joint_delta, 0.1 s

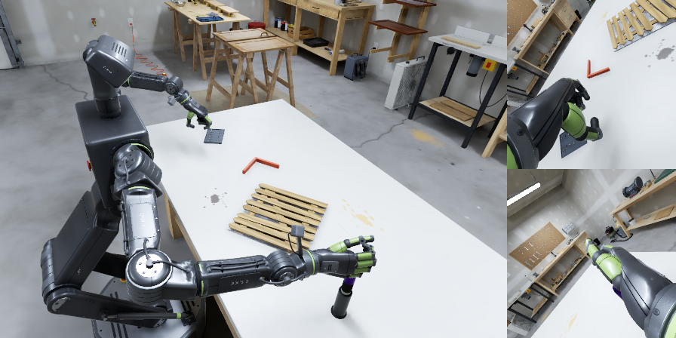R joints 118 106 -126 91 73 4 89, 481 -615 288, 89 43 -16, 45 -89 10, 0, tips 65 95 79, 23 80 105, 5 84 111, -13 78 106, -31 68 91. L joints 86 85 -89 125 84 -51 6, 399 290 173, 0 0 -100, -82 57 0, 25, tips 17 -19 106, 17 -75 108, 6 -44 75, -10 -40 66, -21 -39 60. Torso joints 387. Base. Camera -55 -1000 942, 41 70 -59, 88 -48 4

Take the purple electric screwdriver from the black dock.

R603512381441415575587501t500500500i500500500m500500500r500500500l499500500 L483500508499493507501500t500500500i500500500m500500501r500500500l500500500 T504 B500500500
